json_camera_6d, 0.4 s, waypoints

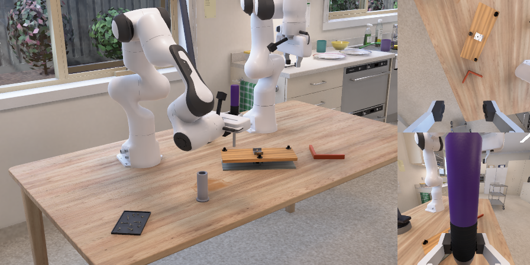R 128 -62 1695, 65 -33 69, 76 18 -62, 30. L 364 -271 1815, 3 95 32, -36 -29 88, 55. Camera 768, -2 -95 -31
{"right": {"position": [0.128, -0.062, 1.695], "rotation": [-0.079, -0.926, -0.369, 0.759, 0.184, -0.624], "gripper": 0.030}, "left": {"position": [0.364, -0.271, 1.815], "rotation": [-0.932, 0.141, -0.335, -0.362, -0.293, 0.885], "gripper": 0.055}}

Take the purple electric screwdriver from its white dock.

{"right": {"position": [0.196, -0.081, 1.744], "rotation": [-0.099, -0.922, -0.373, 0.678, 0.212, -0.704], "gripper": 0.000}, "left": {"position": [0.289, -0.255, 1.764], "rotation": [-0.933, 0.139, -0.333, -0.360, -0.291, 0.886], "gripper": 0.055}}
